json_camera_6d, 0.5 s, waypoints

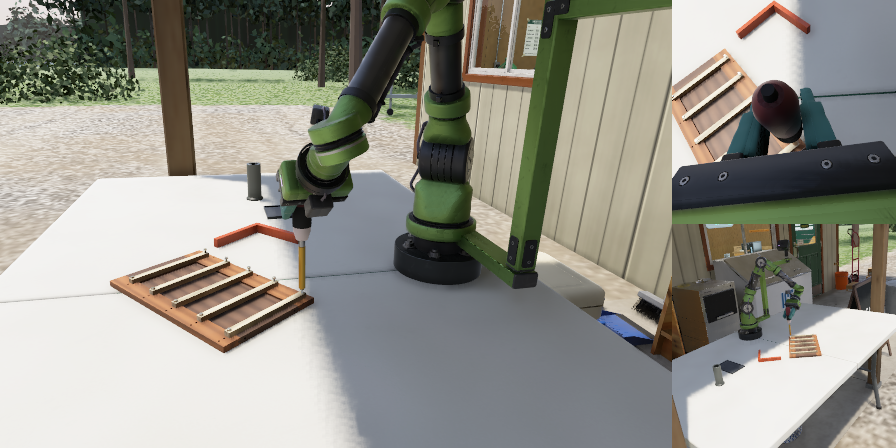R -57 -26 744, -28 34 90, 94 -9 32, 34. Camera 382, 2 -94 -33
{"arm": {"position": [-0.057, -0.026, 0.744], "rotation": [-0.191, -0.938, 0.291, 0.942, -0.092, 0.323], "gripper": 0.034}}

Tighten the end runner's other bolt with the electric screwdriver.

{"arm": {"position": [-0.057, -0.022, 0.745], "rotation": [-0.192, -0.937, 0.292, 0.942, -0.092, 0.324], "gripper": 0.025}}
